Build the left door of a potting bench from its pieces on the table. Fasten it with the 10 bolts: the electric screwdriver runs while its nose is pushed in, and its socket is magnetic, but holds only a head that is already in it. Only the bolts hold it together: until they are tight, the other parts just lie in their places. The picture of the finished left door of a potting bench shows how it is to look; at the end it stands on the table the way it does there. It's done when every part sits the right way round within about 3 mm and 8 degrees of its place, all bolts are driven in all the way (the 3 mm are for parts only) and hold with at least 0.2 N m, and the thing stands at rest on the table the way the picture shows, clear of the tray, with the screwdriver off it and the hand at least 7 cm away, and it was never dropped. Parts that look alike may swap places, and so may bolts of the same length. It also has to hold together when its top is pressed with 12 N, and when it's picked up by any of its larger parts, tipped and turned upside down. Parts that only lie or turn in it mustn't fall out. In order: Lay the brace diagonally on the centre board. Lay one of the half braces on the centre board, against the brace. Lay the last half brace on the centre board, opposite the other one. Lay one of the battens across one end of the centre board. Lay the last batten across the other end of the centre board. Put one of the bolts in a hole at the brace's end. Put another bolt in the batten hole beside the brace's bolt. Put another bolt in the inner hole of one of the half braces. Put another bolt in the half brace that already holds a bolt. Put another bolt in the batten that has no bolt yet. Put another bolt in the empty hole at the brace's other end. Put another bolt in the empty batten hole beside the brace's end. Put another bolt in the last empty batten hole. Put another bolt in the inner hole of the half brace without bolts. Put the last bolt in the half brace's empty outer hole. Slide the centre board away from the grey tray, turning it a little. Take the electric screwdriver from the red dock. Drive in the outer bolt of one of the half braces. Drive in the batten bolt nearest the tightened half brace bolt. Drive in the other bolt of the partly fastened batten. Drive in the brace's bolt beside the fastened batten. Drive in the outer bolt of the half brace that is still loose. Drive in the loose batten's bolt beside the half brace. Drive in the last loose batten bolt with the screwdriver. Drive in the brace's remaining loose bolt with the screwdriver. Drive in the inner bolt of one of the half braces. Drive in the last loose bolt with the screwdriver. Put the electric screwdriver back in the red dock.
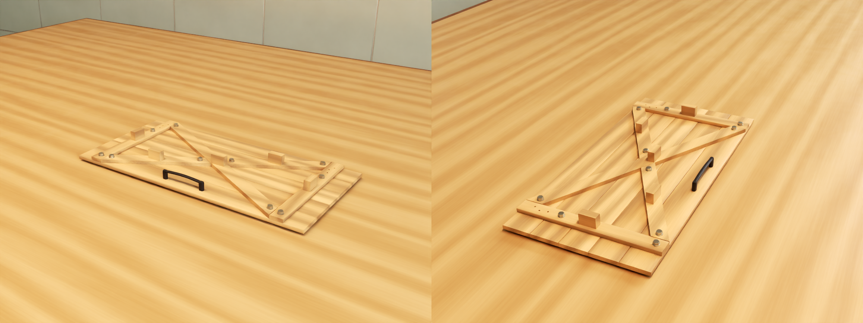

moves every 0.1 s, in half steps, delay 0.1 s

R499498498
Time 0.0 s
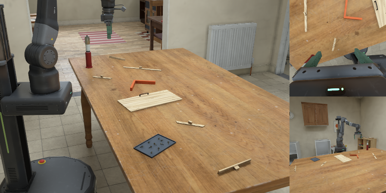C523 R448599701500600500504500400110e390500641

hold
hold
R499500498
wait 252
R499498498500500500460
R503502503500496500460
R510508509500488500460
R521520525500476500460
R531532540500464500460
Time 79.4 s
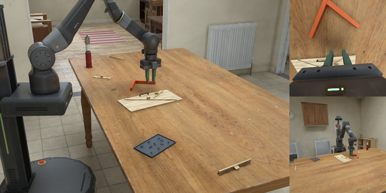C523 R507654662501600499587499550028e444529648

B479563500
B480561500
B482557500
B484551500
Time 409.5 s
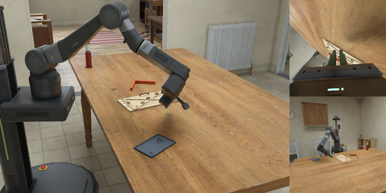C523 R529653586500565576437560450010e469549572

R481502424476460460500
R479502427476458462500
R479502427477458463500
R479504425478456467500
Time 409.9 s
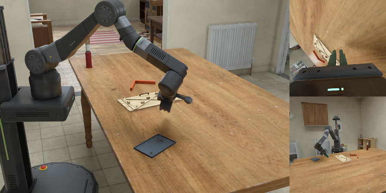C523 R525654569501577564475562426010e465546568

R478504423476454468500
R478502423475452470500
R476498424476452472500
R476496424476450474500
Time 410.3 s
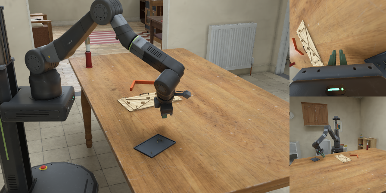C523 R521655552501586551516550415010e462544564

R475498422477448476500
R477500421478448478500
R479500419478448480500
R477502419477448482500
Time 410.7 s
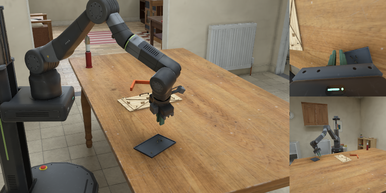C523 R516655535501593536555529422010e459542560

R475504422476446485500
R477504421477446487500
R477502421477444489500
R480500422478444491500
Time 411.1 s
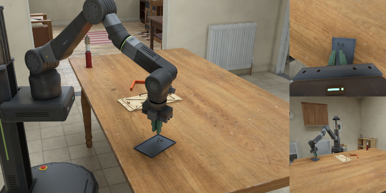C523 R512655517501598520584510447010e457542556

R483500425478446493500
R486504433480454496500
R488510445482462498500
R492518465489474498500
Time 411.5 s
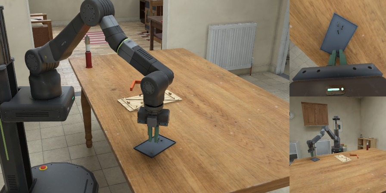C523 R508656501501600504598500483010e455544552

R493524479493486498500
R495522491
R496516501
R497508503500500500500
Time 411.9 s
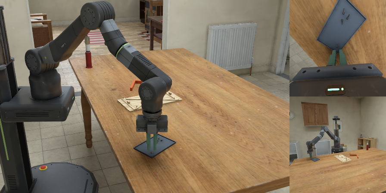C523 R507661495501600499600498496010e456546550

R499502503
hold
hold
hold
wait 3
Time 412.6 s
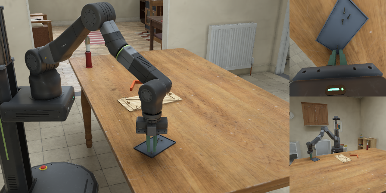C523 R507662495501600499600499496010e456547550

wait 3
R499498504500502500500
R499500509500504500500
R498504513499508498500
R498506513499512498500
R498506513500512500500
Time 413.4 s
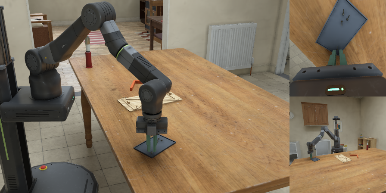C523 R507663497502600499600498493010e456547550

R498506511500510500500
R498506507500506500500
R498508505
R499508503
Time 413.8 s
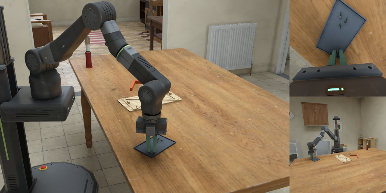C523 R507664498502600499599498485010e457547551

R499506503
R498502501
R498502501
R498500501500500500497
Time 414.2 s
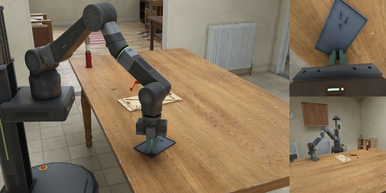C523 R507666499502600499599498485010e457548551

hold
hold
hold
hold
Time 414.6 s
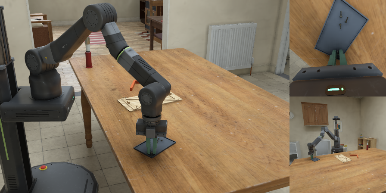C523 R507667499502600499599498485007e458548550

R499498503500500500497
hold
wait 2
R499498504
R500498506
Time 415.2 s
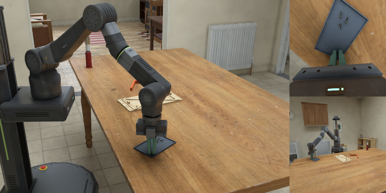C523 R507667499502600499599498485006e458548551

R499498509
R499498511
R499498511
R501498508500500500504
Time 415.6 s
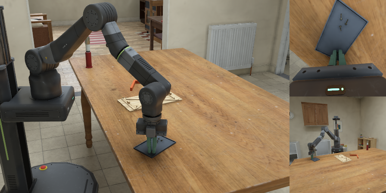C523 R508667500501600499599498485006e458548551

R500498506
hold
hold
R498498501
